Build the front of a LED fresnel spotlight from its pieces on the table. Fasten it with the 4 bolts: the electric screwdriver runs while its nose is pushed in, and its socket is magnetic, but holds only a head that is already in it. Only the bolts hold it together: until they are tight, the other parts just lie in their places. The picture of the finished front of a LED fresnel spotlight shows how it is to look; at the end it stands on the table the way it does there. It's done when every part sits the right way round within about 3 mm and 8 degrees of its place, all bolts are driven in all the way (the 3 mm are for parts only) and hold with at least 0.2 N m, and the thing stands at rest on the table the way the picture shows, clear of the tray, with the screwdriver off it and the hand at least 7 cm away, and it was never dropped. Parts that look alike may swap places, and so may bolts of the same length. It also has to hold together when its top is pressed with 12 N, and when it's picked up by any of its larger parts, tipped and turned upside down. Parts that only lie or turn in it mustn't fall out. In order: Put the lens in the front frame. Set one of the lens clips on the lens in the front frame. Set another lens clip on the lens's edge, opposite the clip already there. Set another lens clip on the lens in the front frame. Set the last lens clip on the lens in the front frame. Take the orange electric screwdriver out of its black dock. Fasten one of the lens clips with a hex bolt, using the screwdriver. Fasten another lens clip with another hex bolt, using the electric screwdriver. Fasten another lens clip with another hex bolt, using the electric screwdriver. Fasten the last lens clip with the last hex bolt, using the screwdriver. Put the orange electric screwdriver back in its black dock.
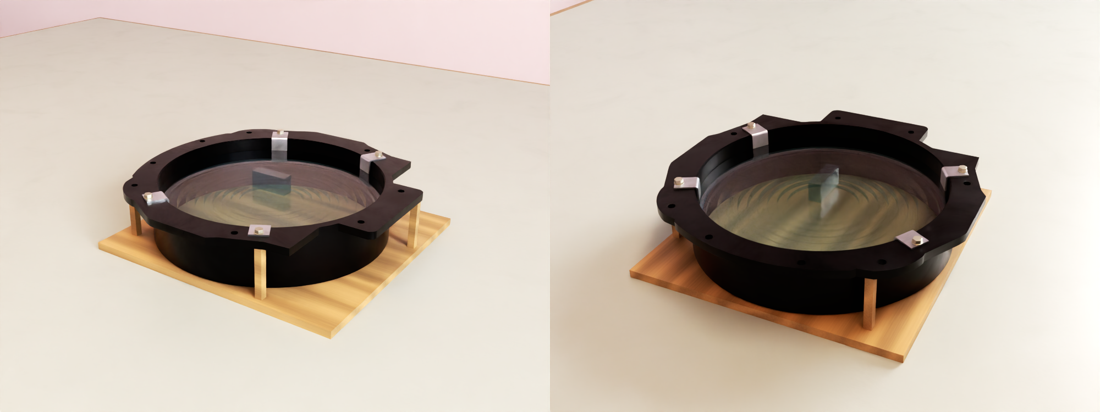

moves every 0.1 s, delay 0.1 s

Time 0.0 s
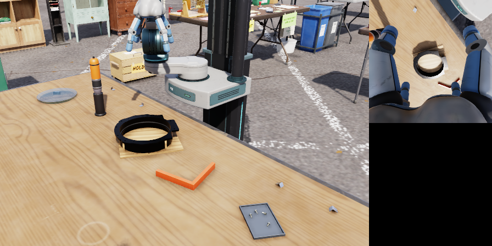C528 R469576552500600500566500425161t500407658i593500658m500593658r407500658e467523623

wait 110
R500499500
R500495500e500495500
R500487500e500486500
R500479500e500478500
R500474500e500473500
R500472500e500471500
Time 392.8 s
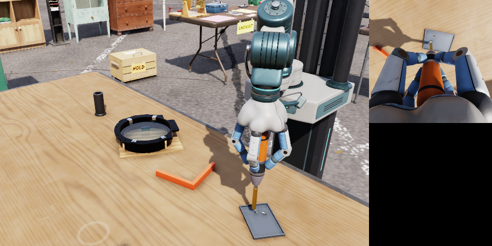C528 R544612414501600500458500409028t500477656i525500656m500523657r478500657e562515476

R504503502t499526486i460497472m495458470r543498467
R502503501t499526486i460497472m495458470r543498468
R500502500t499526486i460497472m495458470r543498468
R500501500t499526486i460497472m495458469r543498467
R500500500t499526486i460497472m495458469r543498467
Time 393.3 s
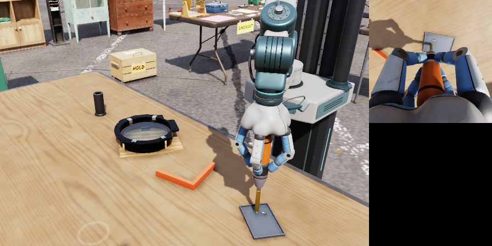C528 R546614414501600500457500410028t500477656i525500656m500523657r477500657e563515475

R500500501500498500500t499526486i460497472m495458470r543498468
R500500500500495500500t499526486i460497472m495458470r543498468
R500499500500490500500t499526486i460497472m495458470r543498468
R500499499500482500500t499526486i460497472m495458470r543498468
R501499499500477500500t499526486i460497472m495458470r543498468
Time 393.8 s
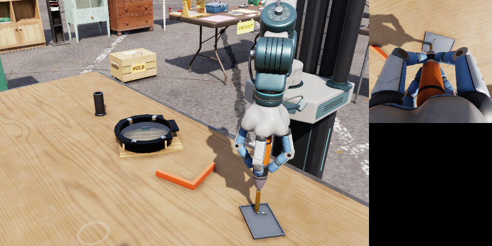C528 R546615414501600500468500405028t500477656i525500656m500523657r478500657e563515475

R502499497500480500500t499526486i460497472m495458470r543498468
R504499495500486500500t499526486i460497472m495458470r543498468
R505499493500492500500t499526486i460497472m495458470r543498468
R506499492t499526486i460497472m495458470r543498468
R506499492t499526486i460497472m495458470r543498468
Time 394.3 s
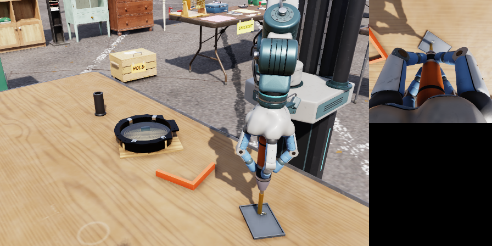C528 R548615412501600501495501400028t500477656i525500656m500523657r478500657e562516474

R506499492t499526486i460497472m495458470r543498468
R505499491t499526486i460497472m495458470r543498468
R505500491t499526486i460497472m495458470r543498468
R506500491t499526486i460497472m495458470r543498468
R506500491t499526486i460497472m495458470r543497468
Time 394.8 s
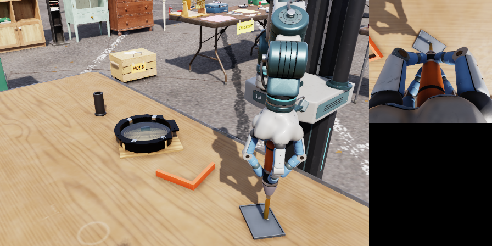C528 R550615407500600501495501400028t500477656i525500656m500523657r478500657e564518470

R506500491t499526486i460497472m495458470r543497468
R505500492t499526486i460497472m495458470r543497468
R506500492t499526486i460497472m495458470r543497468
R506500492t499526486i460497472m495458470r543497468
R506500492t499526486i460497472m495458469r543497468
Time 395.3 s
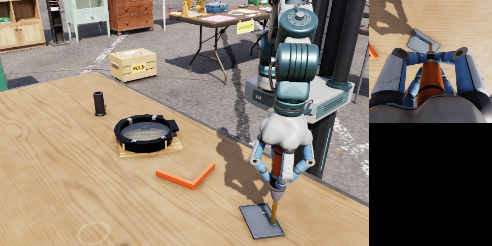C528 R554615403500600501495501400028t500477656i525500656m500523657r478500657e566520467

R505500492499503500500t499526486i460497472m495458469r543497468
R504500494499508500500t499526486i460497472m495458470r543497468
R503500496499513500500t499526486i460497472m495458470r543497468
R502500498500519500500t499526486i460497472m495458470r543497468
R501500499500521500500t499526486i460497472m495458469r543497468
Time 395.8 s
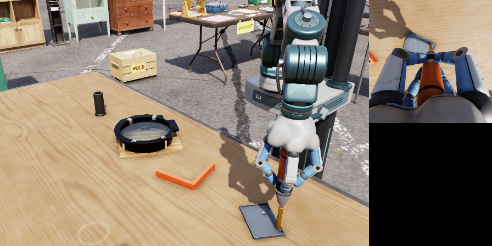C528 R556615399500600500480500402028t500477656i525500656m500523657r478500657e568522465

R500500499500515500500t499526486i460497471m495458469r543497468
R501500498499508500500t499526486i460497471m495458469r543497468
R501500498499504500500t499526486i460497471m495458469r543497468
R501500498t499526486i460497471m495458469r543497468
R501499499t499526486i460497471m495458469r543497468
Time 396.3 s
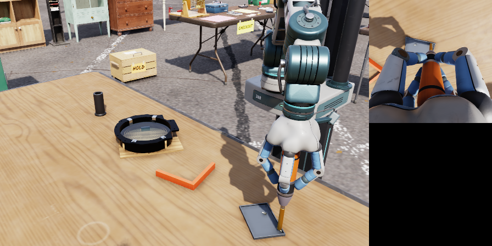C528 R557615398500600500460500408028t500477656i525500656m500523657r478500657e569522464

R500497500t499526486i460497471m495458469r543497468
R499494500t499526486i460497471m495458469r543497468
R497491499t499526486i460497471m495458469r543497467
R493491498t499526486i460497471m495458469r543497467
R491492498t499526486i460497471m495458469r543497467
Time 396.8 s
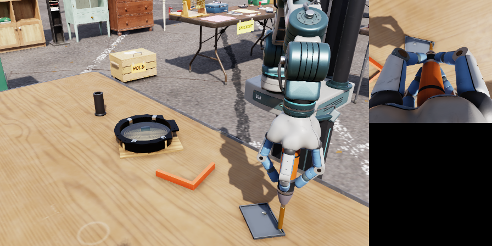C528 R556613398500600500461500408028t500477656i525500656m500523657r478500657e569522464

R492494497t499526486i460497471m495458469r543497468
R496495498t499526486i460497471m495458469r543497468
Rt499526486i460497471m495458469r543497467
Rt499526486i460497471m495458469r543497467
Rt499526486i460497471m495458469r543497467
Rt499526486i460497471m495458469r543497468
Rt499526486i460497471m495458469r543497468
Rt499526486i460497471m495458469r543497467
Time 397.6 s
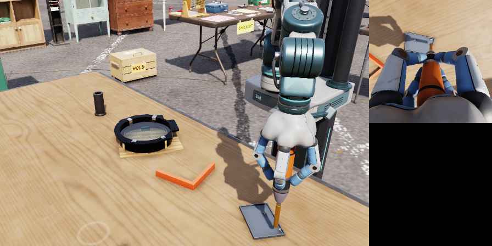C528 R554611397500600500461500408028t500477656i525500656m500523657r478500657e567522464

Rt499526486i460497471m495458469r543497467
Rt499526486i460497471m495458469r543497468
Rt499526486i460497471m495458469r543497468
Rt499526486i460497471m495458469r543497467
Rt499526486i460497471m495458469r543497467
Rt499526486i460497471m495458469r543497468
Rt499526486i460497471m495458469r543497468
Rt499526486i460497471m495458469r543497468
Rt499526486i460497471m495458469r543497467
Rt499526486i460497471m495458469r543497467
Rt499526486i460497471m495458469r543497468
Rt499526486i460497471m495458469r543497468
Rt499526486i460497471m495458469r543497468
Rt499526486i460497471m495458469r543497467
Rt499526486i460497471m495458469r543497467
Rt499526486i460497471m495458469r543497468
Rt499526486i460497471m495458469r543497468
Rt499526486i460497471m495458469r543497468
Rt499526486i460497471m495458469r543497468
Rt499526486i459497471m495458469r543497468
Rt499526486i459497471m495458469r543497468
Rt499526486i459497471m495458469r543497468
Rt499526486i459497471m495458469r543497468
Rt499526486i459497471m495458469r543497468
Rt499526486i459497471m495458469r543497468
Rt499526486i459497471m495458469r543497468
Rt499526486i459497471m495458469r543497468
Rt499526486i459497471m495458469r543497468
Rt499526486i459497471m495458469r543497468
Rt499526486i459497471m495458469r543497468
Rt499526486i459497471m495458469r543497468
Rt499526486i459497471m495458469r543497468
Rt499526486i459497471m495458469r543497468
Rt499526486i459497471m495458469r543497468
Rt499526486i459497471m495458469r543497468
Rt499526486i459497471m495458469r543497468
R496499506497500498500t499526486i459497471m495458469r543497468
R491499517491500494500t499526486i459497471m495458469r543497468
R487500528485500491500t499526486i459497471m495458469r543497468
R486502535481500488500t499526486i459497471m495458469r543497467
R486506536480500487500t499526486i459497471m495458469r543497468
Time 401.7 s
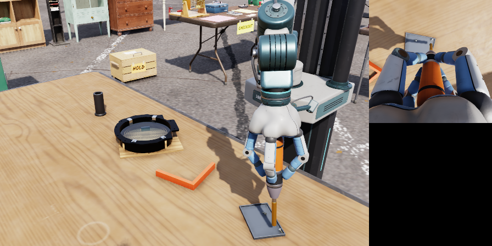C528 R551612402507599488460492409028t500477656i525500656m500523657r477500657e562516474

R485510537479500486500t499526486i459497471m495458469r543497468
R485513536479500486500t499525486i459497471m495458469r543497468
R485514533480500487500t499525486i459497471m495458469r543497468
R486516528481500488500t499526486i459497471m495458469r543497468
R488518523482500488500t499526486i459497471m495458469r543497468
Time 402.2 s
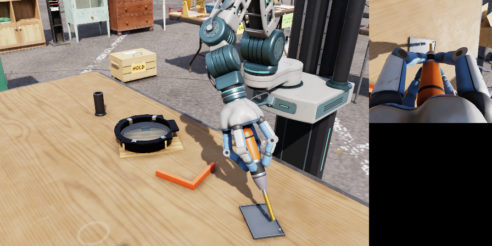C528 R543619421531581450455466417028t500477656i525500656m500523657r477500657e544511493

R489520519483500489500t499526486i459497471m495458469r543497468
R490520516484500490500t499526486i459497471m495458469r543497468
R492517513487500492500t499526486i459497471m495458469r543497468
R494512509491500494500t499526486i459497471m495458469r543497468
R497507506494500497500t499526486i459497471m495458469r543497468
